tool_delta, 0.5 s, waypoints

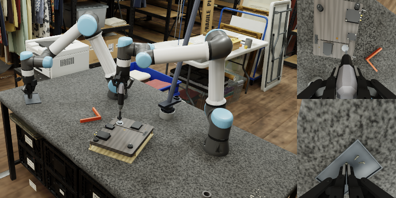R -707 1004 1939, 1 100 -1, 32 0 95, 2. L -82 769 1636, -1 100 -1, -97 -1 24, 32. Camera 1032, 4 44 90, 100 -9 0

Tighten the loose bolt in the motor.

R500500502500500500498 L500502499500500500490
